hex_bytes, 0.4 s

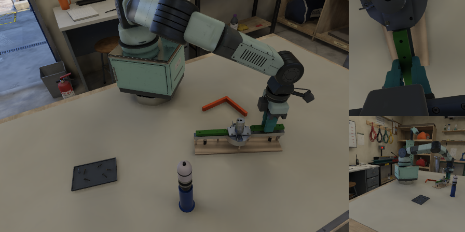R 275 580 554, -1 100 -1, 0 1 100, 18. Camera 670, -5 68 73, 100 7 0

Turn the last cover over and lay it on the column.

7F6806823800800800DC8
